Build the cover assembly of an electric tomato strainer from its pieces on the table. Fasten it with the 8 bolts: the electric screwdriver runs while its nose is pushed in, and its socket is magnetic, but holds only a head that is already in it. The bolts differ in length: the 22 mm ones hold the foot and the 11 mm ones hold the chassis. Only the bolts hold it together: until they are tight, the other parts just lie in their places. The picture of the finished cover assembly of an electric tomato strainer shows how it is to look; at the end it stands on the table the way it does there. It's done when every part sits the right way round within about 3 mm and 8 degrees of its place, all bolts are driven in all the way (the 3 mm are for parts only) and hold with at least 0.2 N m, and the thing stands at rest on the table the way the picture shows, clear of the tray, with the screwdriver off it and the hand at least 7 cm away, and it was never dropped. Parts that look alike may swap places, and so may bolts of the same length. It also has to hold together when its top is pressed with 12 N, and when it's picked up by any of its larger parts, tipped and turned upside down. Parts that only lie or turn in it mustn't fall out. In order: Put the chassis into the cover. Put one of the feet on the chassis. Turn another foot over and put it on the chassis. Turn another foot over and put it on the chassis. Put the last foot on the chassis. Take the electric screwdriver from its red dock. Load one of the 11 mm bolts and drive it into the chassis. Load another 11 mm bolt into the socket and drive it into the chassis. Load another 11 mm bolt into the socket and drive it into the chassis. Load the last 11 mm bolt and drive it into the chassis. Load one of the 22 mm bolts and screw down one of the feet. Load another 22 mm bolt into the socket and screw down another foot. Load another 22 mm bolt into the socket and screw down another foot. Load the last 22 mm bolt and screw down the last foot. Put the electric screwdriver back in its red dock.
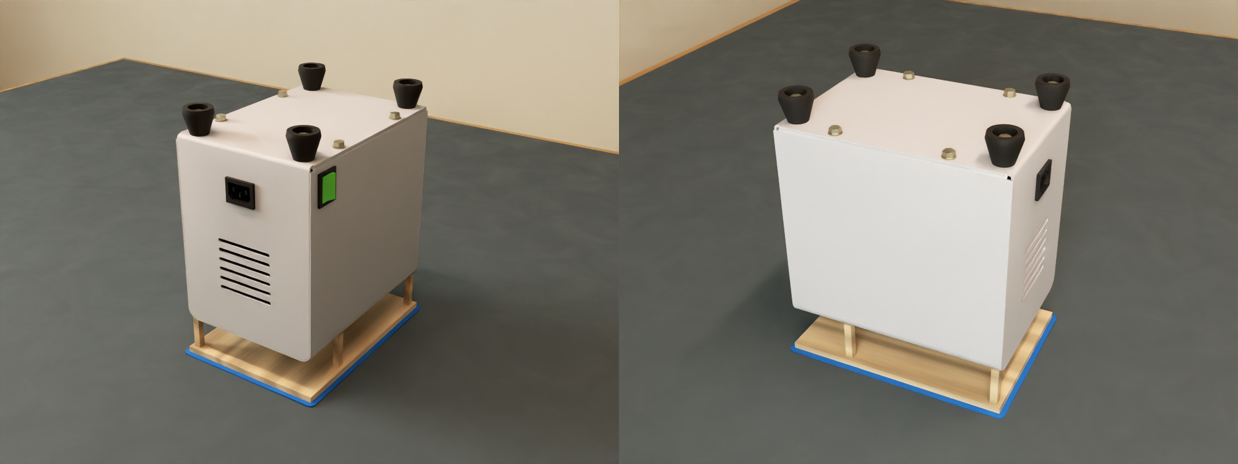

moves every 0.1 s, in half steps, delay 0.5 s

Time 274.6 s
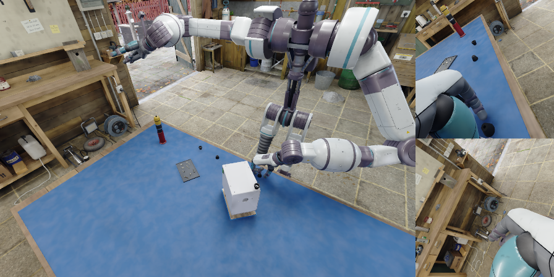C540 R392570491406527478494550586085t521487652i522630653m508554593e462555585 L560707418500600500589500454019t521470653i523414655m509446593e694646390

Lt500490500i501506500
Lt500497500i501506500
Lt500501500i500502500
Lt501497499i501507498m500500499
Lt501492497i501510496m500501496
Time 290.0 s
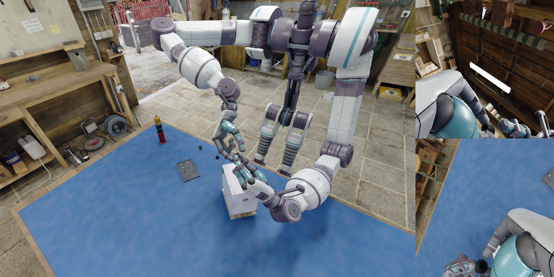C540 R519626377543533416437578499020t521530653i523586655m509554593e446550504 L521628370456465582564552557003t522459653i524427654m509444578e645670413

Rt501508497i502490497m500500497
Rt501511497i502486496m500499496
Rt501511497m500500496
Ri502487496m500500496
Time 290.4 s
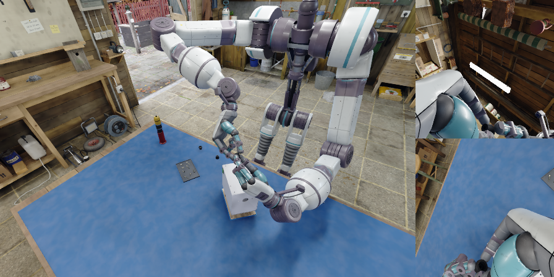C540 R519626377543533416437578499008t521538654i523578656m509554593e446550504 L521628370456465582564552557003t522459653i524427654m509444578e645670413

Rm500500496
Rm500500496
Rm500500496
Rm500500496
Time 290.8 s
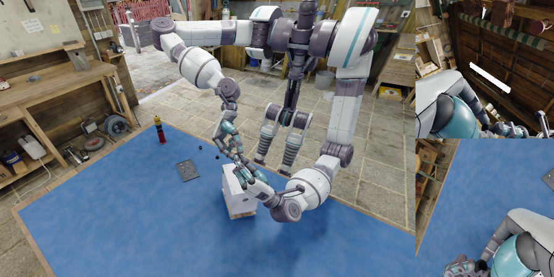C540 R519626377543533416437578499005t521539653i524577655m509554590e446550504 L521628370456465582564552557003t522459653i524426654m509444578e645670413

Rm500500496
Rm500500496
Rt502511497m500501497
hold
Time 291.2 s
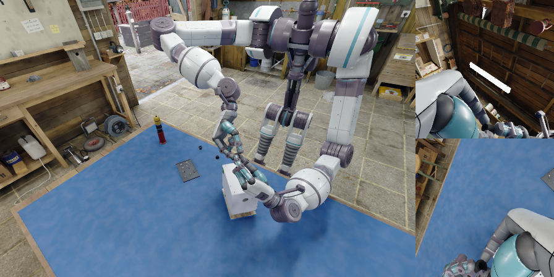C540 R519626377543533416437578499005t521539653i524576655m509554585e446550504 L521628370456465582564552557003t522459653i524426654m509444578e645670413

Rm500501499
hold
hold
hold
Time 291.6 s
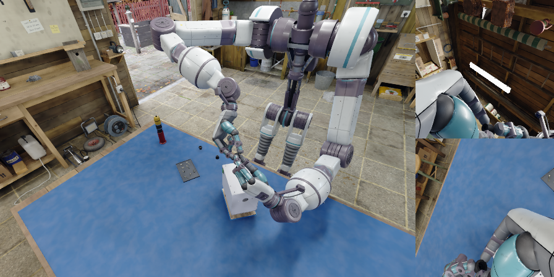C540 R519626377543533416437578499006t521539653i524576655m509554581e446550504 L521628370456465582564552557003t522459653i524426654m509444578e645670413

hold
hold
hold
hold
hold
hold
hold
hold
Rt502511497
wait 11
Rt503511497
hold
hold
Rt502511497
hold
Lt501490497i501509497
Lt501496499i501504499
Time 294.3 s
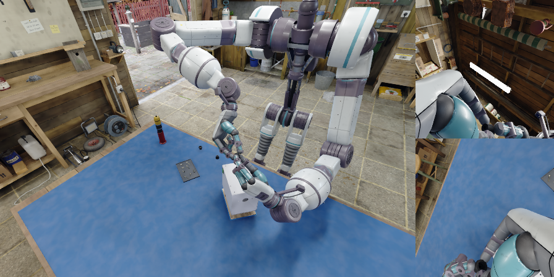C540 R519626377543533416437578499006t522539653i524576655m509555579e446550504 L521628370456465582564552557003t522459653i524426655m509444578e645670413

Lt500501500i500499500
hold
hold
Lt500501500i500500499
Lt500502500i500499500
